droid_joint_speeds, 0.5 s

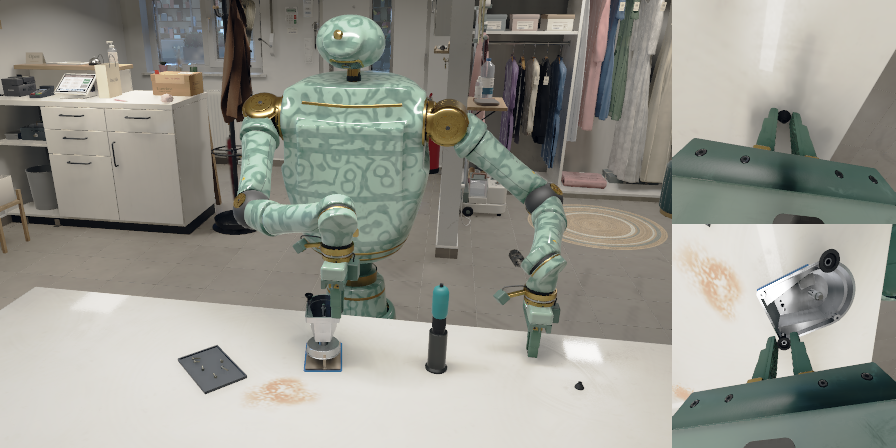R joints 60 -4 -58 73 92 -133 18, 482 37 135, 0 0 -100, -100 0 0, 18. L joints 3 54 -9 97 83 -99 -48, 360 460 12, 0 0 -100, -100 0 0, 18. Torso joints 342. Base. Camera 1554 244 735, -92 -18 -35, -19 98 0

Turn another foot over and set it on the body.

[0.01, 0.01, 0.00, 0.03, 0.04, -0.03, 0.04, 0.70, -0.01, 0.02, 0.01, 0.03, 0.02, -0.01, 0.02, 0.86, 0.000, 0.000, 0.000, 0.000]
